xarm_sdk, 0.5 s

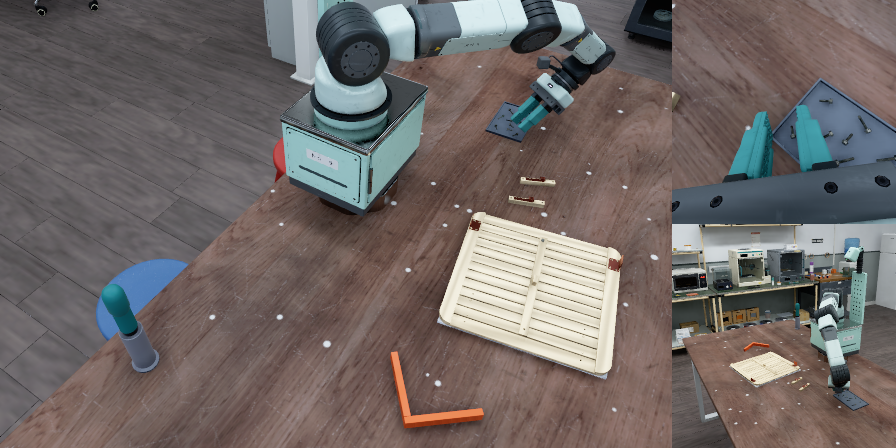R 256 383 48, -42 -55 -72, -78 62 -2, 26. Camera 485 -836 903, -37 57 -73, 84 54 0
arm.set_servo_cartesian([255.7, 383.2, 48.2, -178.6, -44.2, -129.5])
arm.set_gripper_position(238)

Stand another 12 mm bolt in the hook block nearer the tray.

arm.set_servo_cartesian([254.9, 385.3, 35.6, -179.5, -44.1, -127.9])
arm.set_gripper_position(228)
